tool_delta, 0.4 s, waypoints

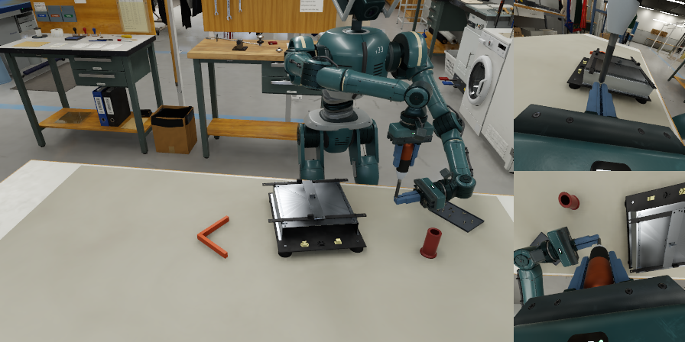R 425 563 939, 0 100 0, -99 0 -11, 34. L 437 703 940, -98 15 -11, -11 0 99, 2. Base. Camera 822, -1 53 85, 100 2 0

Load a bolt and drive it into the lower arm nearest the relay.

R500500500500500500466 L505500500500501500499 B500500500
